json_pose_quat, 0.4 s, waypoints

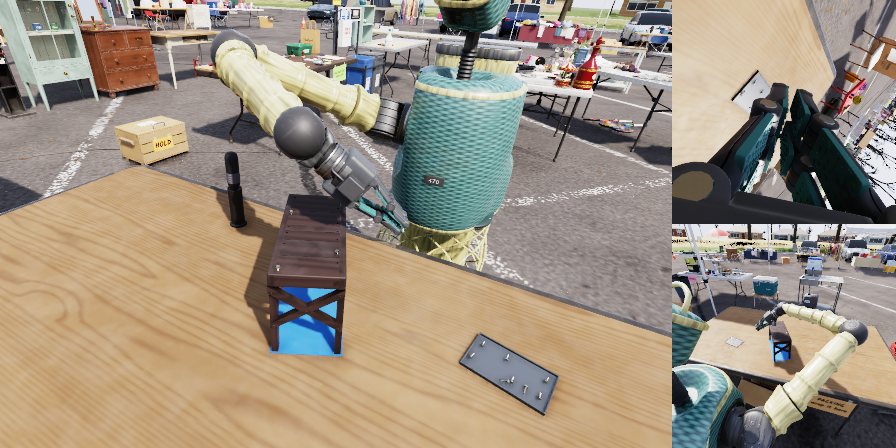R 676 20 225, -25 74 -62, -30 55 78, 6. Base. Camera 1244 162 564, -77 -36 -53, -45 89 5
{"arm": {"position": [0.676, 0.020, 0.225], "rotation": [0.049, 0.194, -0.880, -0.430], "gripper": 0.006}, "base": [0.000, 0.000, 0.000]}

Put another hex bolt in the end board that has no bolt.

{"arm": {"position": [0.667, -0.035, 0.247], "rotation": [0.210, -0.032, -0.846, -0.489], "gripper": 0.005}}
